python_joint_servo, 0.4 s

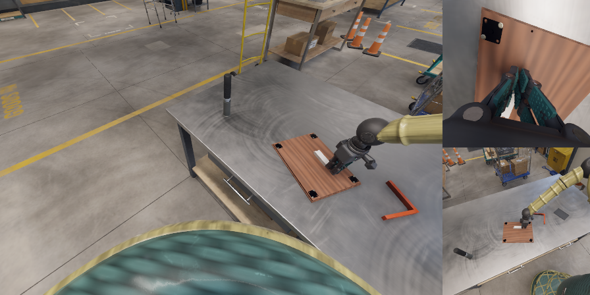R joints 135 50 17 120 99 43 18, 621 -367 34, 7 5 -100, -50 87 0, 6. Torso joints 578. Camera 125 14 662, 63 12 -77, 19 -98 0
arm.servo_j([2.363, 0.878, 0.291, 2.090, 1.722, 0.752, 0.318])
arm.gripper.move(0.006)
torso.move(0.578)

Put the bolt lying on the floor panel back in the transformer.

arm.servo_j([2.357, 0.875, 0.293, 2.086, 1.723, 0.751, 0.317])
arm.gripper.move(0.000)
